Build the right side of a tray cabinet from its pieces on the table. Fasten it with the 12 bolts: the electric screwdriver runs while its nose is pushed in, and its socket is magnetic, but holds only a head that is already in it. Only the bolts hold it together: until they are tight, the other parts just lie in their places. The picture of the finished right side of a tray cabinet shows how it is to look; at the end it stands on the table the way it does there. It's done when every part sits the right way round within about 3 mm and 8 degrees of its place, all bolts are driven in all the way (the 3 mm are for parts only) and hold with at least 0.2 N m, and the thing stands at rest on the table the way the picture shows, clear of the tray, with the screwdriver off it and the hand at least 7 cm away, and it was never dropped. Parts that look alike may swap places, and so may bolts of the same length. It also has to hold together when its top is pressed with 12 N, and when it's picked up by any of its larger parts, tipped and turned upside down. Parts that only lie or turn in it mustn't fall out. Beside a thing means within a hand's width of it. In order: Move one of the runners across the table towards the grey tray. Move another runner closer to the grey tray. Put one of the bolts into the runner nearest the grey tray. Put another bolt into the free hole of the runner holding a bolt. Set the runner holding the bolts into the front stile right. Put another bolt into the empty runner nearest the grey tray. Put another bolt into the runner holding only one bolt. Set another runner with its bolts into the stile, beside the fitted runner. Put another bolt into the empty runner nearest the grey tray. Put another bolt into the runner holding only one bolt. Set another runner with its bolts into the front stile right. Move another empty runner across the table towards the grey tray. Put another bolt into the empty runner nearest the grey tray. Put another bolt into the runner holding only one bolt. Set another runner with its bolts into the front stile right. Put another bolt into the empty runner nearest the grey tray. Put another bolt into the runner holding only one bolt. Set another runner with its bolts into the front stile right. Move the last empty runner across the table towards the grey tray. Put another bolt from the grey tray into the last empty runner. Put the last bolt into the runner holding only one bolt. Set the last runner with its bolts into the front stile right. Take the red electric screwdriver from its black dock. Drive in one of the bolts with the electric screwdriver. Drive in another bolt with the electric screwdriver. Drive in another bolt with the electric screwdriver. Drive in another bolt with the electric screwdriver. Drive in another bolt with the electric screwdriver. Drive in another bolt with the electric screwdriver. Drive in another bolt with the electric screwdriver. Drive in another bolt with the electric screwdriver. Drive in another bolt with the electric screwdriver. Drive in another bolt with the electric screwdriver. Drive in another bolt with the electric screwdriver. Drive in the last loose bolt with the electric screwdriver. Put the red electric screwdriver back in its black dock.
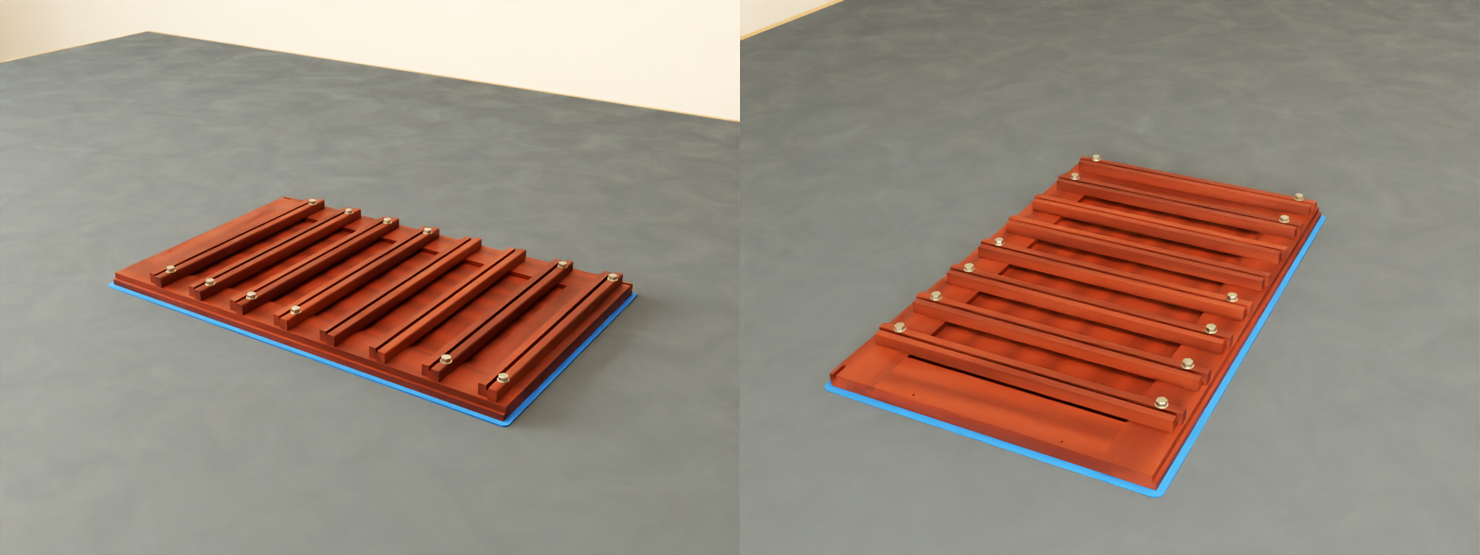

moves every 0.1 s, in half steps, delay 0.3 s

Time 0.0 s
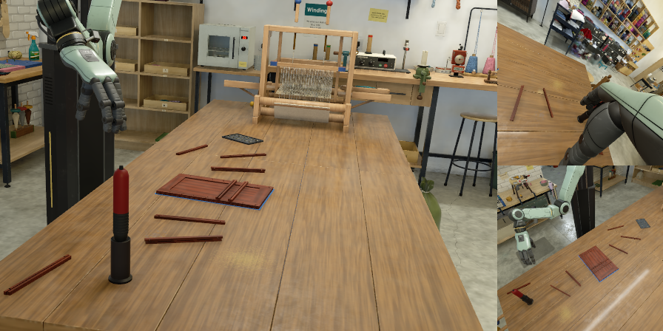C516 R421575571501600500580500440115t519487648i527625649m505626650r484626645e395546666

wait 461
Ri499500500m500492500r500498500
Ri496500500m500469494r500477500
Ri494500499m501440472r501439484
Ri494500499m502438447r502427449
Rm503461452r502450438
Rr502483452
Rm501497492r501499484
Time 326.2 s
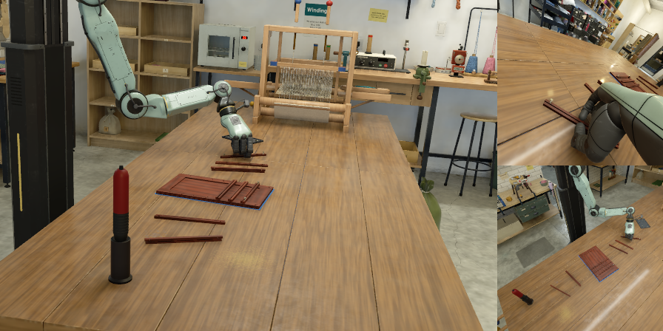C516 R506646768513599506544499410000t523543628i524570630m508554576r487552568e403600755

R500498500
hold
hold
hold
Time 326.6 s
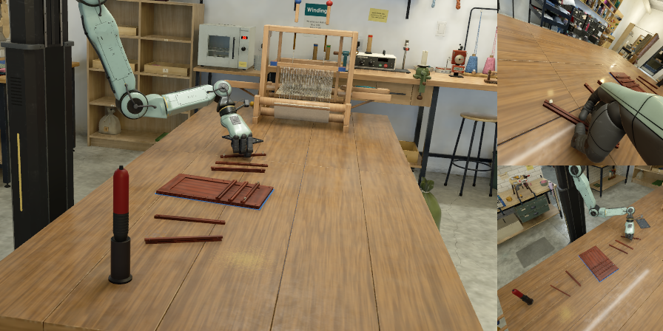C516 R506646768513599506544499410000t522543628i524570630m508554576r487552568e403600755

hold
hold
hold
R500494500
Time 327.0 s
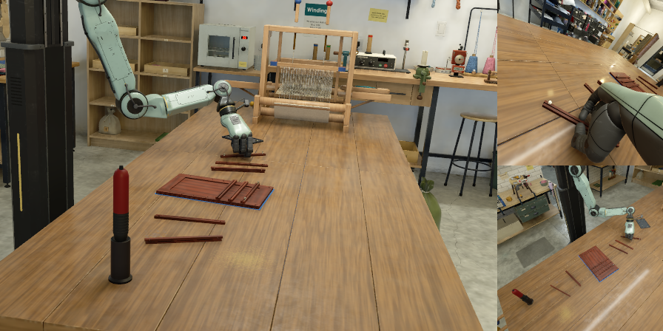C516 R506645768513599506544499410000t522543628i524570630m508554576r487552568e403600755

R500484500t501506498
R500470497
R502458493
R503456486500498503500
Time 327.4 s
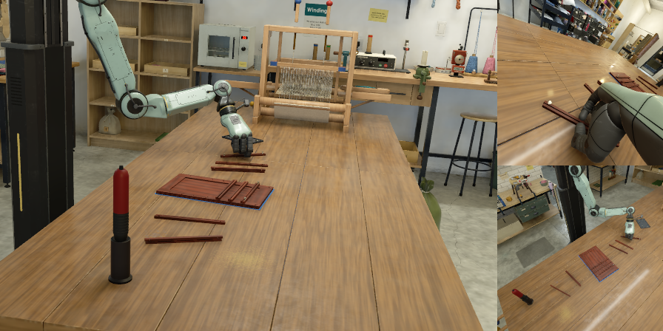C516 R506645768513599506544499410000t522543628i524570630m508554576r487552568e403600755

R506466478501494507500t501506497
R508474470504492510500
R509480466503490511500
R511486462503490511500
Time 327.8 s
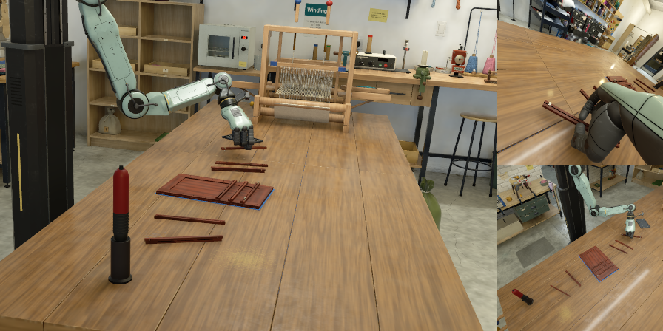C516 R506636766512599506545500411000t522543628i524570630m508554576r487552568e405599755

R511490459504490510500
R511494459504490510500
R509500461504490510500
R509502461504488507500
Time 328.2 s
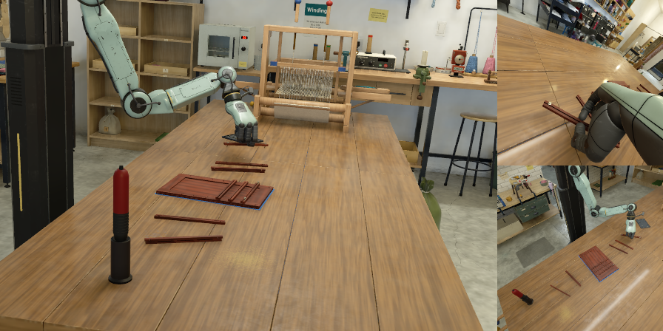C516 R508632759504600509551505414000t523543628i524570630m508554576r487552568e408598753

R509502458504488507500
R509502458504490507500
R509502458506490506500
R509502458504490504500
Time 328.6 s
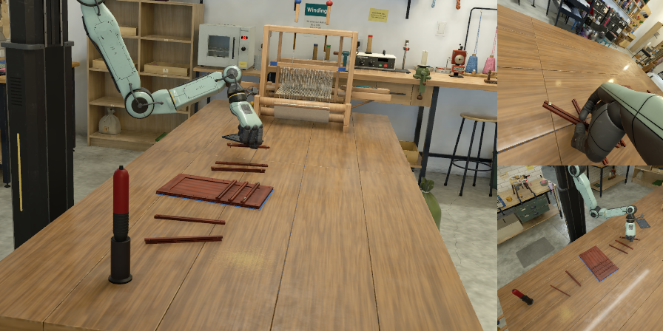C516 R510632749495599512558513420000t523543628i524570630m508554576r487552568e412597748

R509500458504490504500
R508500459504490504500
R508500459504488504500
R508500459506488503500
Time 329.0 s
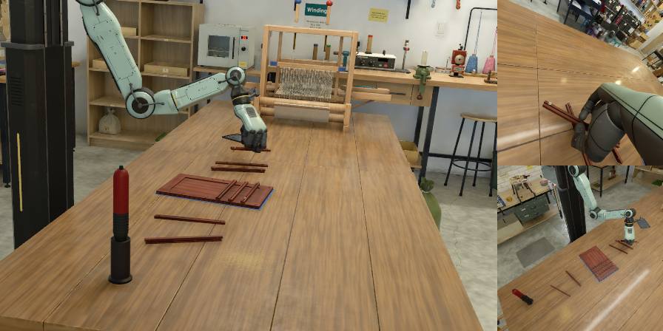C516 R512633741490598515563518424000t523543628i524570630m508554576r487552568e413597745

R508498456506490503500
R507496455506490503500
R507496455504490502500
R507498458504490502500
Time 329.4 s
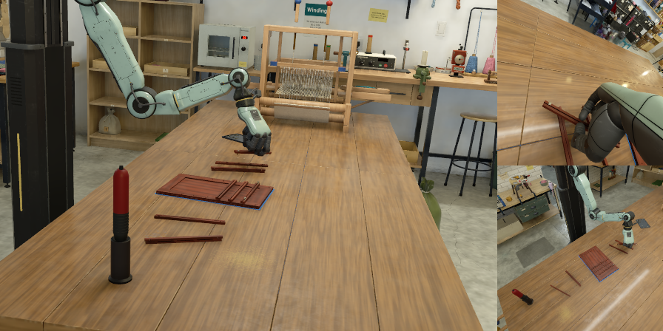C516 R514633731485597518569524432000t523543628i524570630m508554576r487552568e417595739

R507498458506490500500
R508496456504490499500
R505496456504490499500
R505496456504490499500
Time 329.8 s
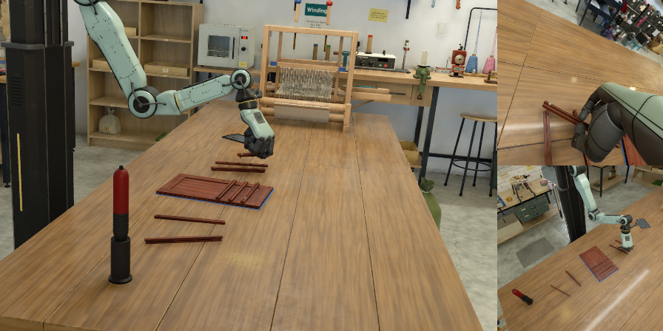C516 R515632723481596520573527438000t523543628i524570630m508554576r487552568e419594736

R505498456504492499500
R505496456504492499500
R505496456503490497500
R505498456504490496500
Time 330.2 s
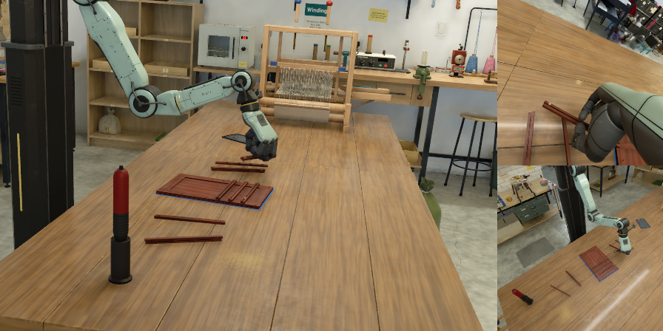C516 R516631713480595522578529445000t523543628i524570630m508554576r487552568e421593730

R505496456504492496500
R504496455502492496500
R502498456502492496500
R504498458503492494500
